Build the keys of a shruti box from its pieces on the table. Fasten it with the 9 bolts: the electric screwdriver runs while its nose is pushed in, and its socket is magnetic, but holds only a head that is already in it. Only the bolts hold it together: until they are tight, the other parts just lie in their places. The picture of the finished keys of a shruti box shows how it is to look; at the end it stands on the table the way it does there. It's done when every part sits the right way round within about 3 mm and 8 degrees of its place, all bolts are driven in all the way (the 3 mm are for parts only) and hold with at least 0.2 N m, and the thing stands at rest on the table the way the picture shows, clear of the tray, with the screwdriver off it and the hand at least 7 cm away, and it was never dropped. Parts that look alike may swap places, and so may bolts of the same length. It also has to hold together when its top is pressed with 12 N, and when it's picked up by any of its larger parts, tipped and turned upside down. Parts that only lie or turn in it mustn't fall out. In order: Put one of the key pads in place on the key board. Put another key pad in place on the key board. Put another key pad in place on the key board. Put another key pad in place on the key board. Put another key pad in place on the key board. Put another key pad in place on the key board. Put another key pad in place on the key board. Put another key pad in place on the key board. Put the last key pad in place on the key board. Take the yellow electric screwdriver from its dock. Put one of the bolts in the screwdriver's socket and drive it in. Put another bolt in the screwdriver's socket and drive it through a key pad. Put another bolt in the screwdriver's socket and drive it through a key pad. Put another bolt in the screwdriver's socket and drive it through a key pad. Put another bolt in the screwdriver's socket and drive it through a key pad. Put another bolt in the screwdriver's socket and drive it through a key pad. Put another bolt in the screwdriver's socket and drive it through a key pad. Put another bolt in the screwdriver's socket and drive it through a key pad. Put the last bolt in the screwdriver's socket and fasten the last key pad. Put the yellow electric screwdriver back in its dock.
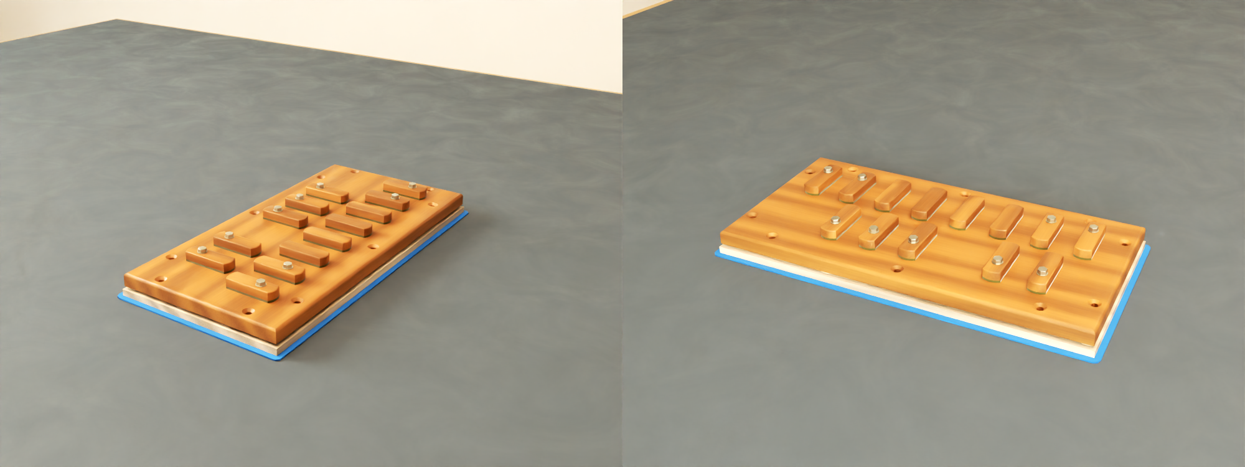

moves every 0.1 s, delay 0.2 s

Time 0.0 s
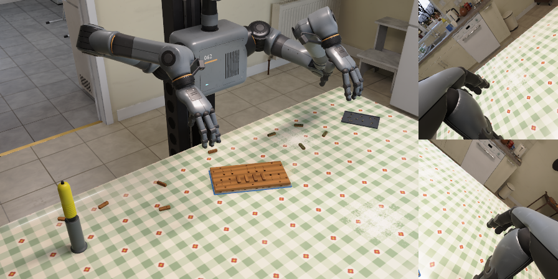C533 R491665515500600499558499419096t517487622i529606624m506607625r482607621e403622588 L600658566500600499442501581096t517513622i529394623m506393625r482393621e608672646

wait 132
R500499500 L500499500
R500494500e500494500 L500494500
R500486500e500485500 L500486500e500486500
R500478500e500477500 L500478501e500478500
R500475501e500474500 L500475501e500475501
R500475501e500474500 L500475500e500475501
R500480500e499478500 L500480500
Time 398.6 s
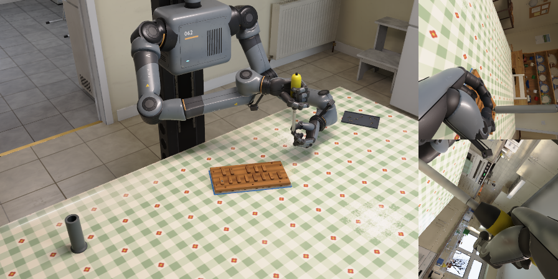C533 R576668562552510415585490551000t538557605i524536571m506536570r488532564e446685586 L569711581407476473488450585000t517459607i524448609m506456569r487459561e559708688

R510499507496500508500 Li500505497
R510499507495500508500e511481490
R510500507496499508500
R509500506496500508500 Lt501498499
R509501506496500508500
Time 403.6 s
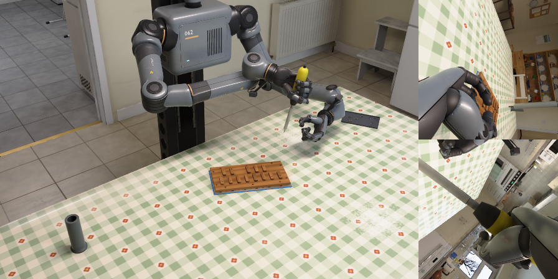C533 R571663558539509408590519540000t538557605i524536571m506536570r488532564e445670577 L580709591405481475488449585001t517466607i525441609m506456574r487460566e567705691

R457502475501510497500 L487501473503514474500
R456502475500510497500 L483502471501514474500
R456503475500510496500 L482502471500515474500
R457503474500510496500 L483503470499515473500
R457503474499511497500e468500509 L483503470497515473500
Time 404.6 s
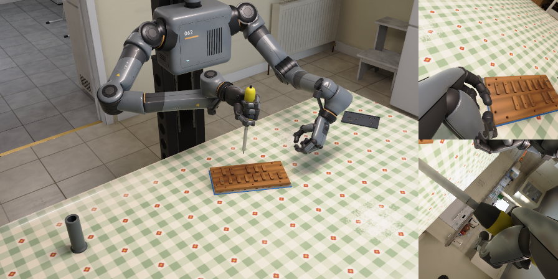C533 R523667531505504400600506506000t538557605i524536571m506536570r488532564e408672585 L570715565430568520491464593001t517466607i525441609m506456575r487460566e577685661

R482528491500505498500r499511489e490510512 L480504474488515476500
R493528496 L479504473487515477500
R499526500 L479504474486514478500
R500524501 L480506476485514479500
R500515501 L483506480485513482500
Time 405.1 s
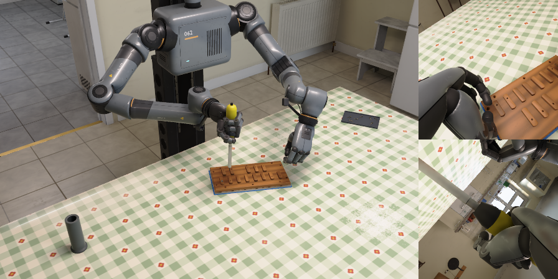C533 R512679525497503400600503497000t538557605i524536571m506536570r488532564e404678591 L561718550472595517506484599001t517466607i525441609m506456575r487460566e571681652

L486505484487511486500
L491503490492506492500
hold
L500500500499500500500
hold
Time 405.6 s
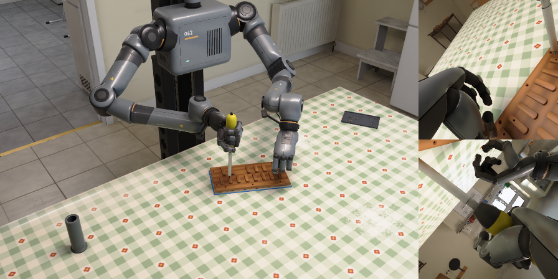C533 R512684525497503400600503497000t538557605i524536571m506536570r488532564e404680592 L555721540499600499523501597001t517466607i525441609m506456575r487460566e569682651

hold
Rm501510487
Rr499512490
hold
hold
R500500501
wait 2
R500499500
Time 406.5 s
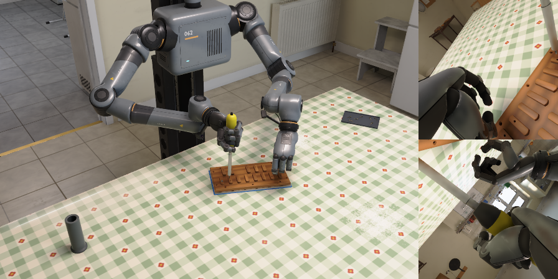C533 R512684525497503400600503497000t538557605i524536571m506536570r488532564e404680592 L555721540499600499522502597001t517466607i525441609m506456575r487460566e569682651

hold
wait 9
R501500501
R502502502
R503504503
R502504503
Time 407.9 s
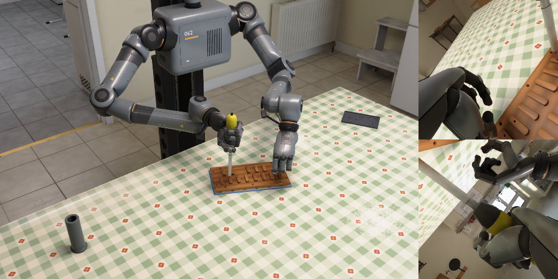C533 R513685525497503400600503497000t538557605i524536571m506536570r488532564e404680592 L555721540499600499522502597001t517466607i525441609m506456575r487460566e569682651

R502504502
hold
R500501501
hold
R499501500
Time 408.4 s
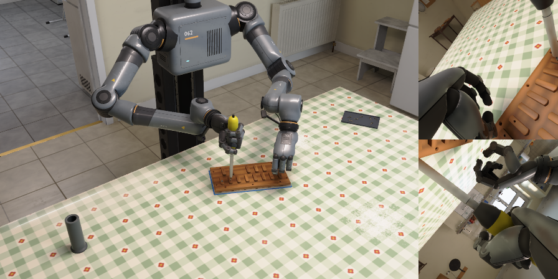C533 R513687526497503400600503497000t538557605i524536571m506536570r488532564e405681593 L555721540499600499522502597001t517466607i525441609m506456575r487460566e569682651

hold
hold
R499500500
hold
hold
R500500501
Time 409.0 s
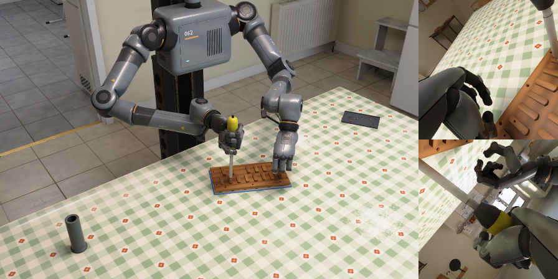C533 R513687526497503400600503497000t538557605i524536571m506536570r488532564e405681593 L555721540499600499522502597001t517466607i525441609m506456575r487460566e569682651

R501500501
R501501501
R500501501
R500502500
R500502500
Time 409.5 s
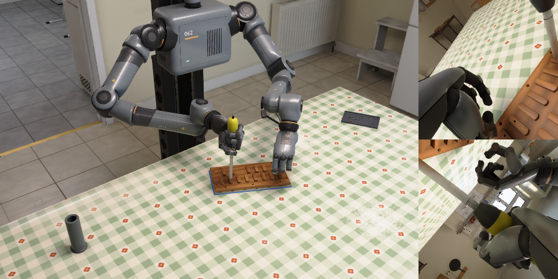C533 R513688526497503400600504497000t538557605i524536571m506536570r488532564e405682593 L555721540499600499522502597001t517466607i525441609m506456575r487460566e569682651

hold
R500500500
R500500500
hold
hold
Rr499511490
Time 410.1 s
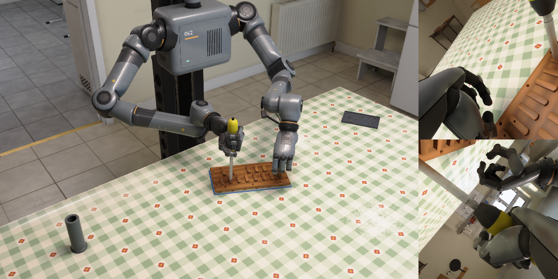C533 R513689525497503400600504497000t538557605i524536571m506536570r488532564e405682594 L555721540499600499522502597001t517466607i525441609m506456575r487460566e569682651

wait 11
R500500501
R500502501
R500504501
R500506500
R500506500
hold
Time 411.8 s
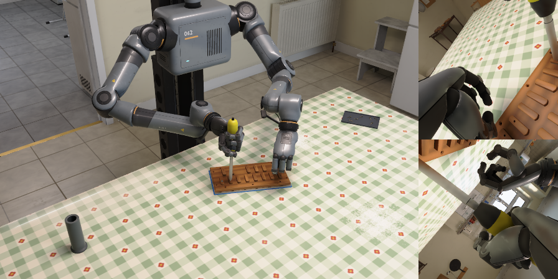C533 R513690526497503400600503497000t538557605i524536571m506536570r488532564e405683594 L555720540499600499522502597001t517466607i525441609m506456575r487460566e569682651

R500505501
hold
hold
R500505500
hold
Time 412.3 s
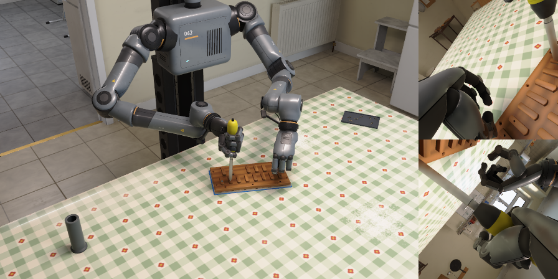C533 R513690526497503400600503497000t538557605i524536571m506536570r488532564e405683594 L555720540499600499522502597001t517466607i525441609m506456575r487460566e569682651

R501505501
R501505501
hold
R500505501
hold
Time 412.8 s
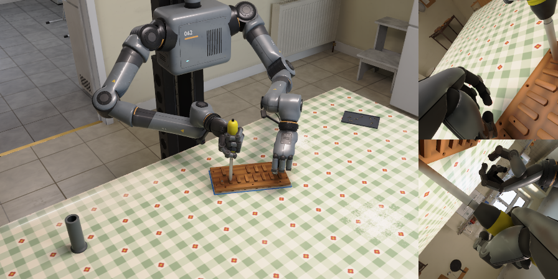C533 R513691525497503400600504497000t538557605i524536571m506536570r488532564e405683594 L555720540499600499522502597001t517466607i525441609m506456575r487460566e569682651

hold
hold
R500505501
hold
R501505500
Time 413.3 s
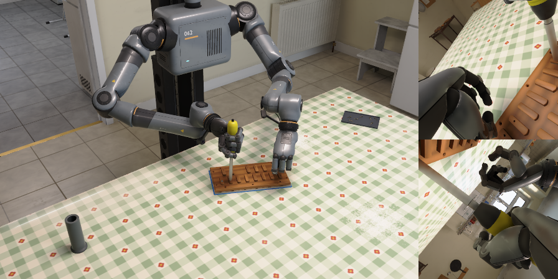C533 R513691526497503400600503497000t538557605i524536571m506536570r488532564e405683594 L555720540499600499522502597001t517466607i525441609m506456575r487460566e569682651

R501505500
hold
R500505501
hold
R500505501
